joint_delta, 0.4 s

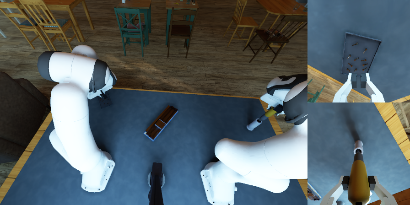R joints -30 -7 -12 142 -2 45 1, 401 -670 238, 0 0 -100, -67 -74 0, 35. L joints 29 25 -40 136 34 29 7, 541 483 82, 0 0 -100, -71 70 0, 7. Camera -87 7 904, 58 5 -81, 9 -100 0

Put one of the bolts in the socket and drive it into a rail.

R501435505444489621511465 L396529614516524428233502
